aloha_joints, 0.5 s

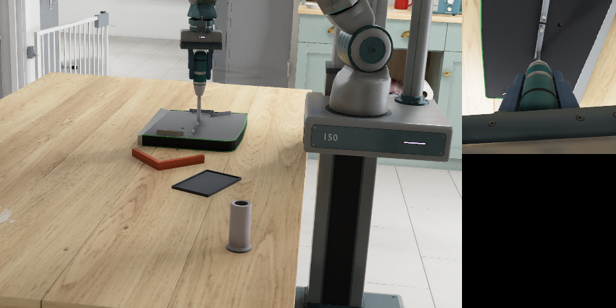R joints 74 32 -46 114 31 47 29, -99 -423 168, 0 0 -100, 23 -97 0, 36. Torso joints 506. Base. Camera 1964 -151 581, -95 -8 -29, -10 99 4
[1.292, 0.558, -0.803, 1.984, 0.542, 0.825, 0.509, 0.33, 0.506, 0.000, 0.000, 0.000]

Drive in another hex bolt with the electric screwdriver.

[1.290, 0.547, -0.808, 1.978, 0.535, 0.843, 0.512, 0.24, 0.506, 0.000, 0.000, 0.000]
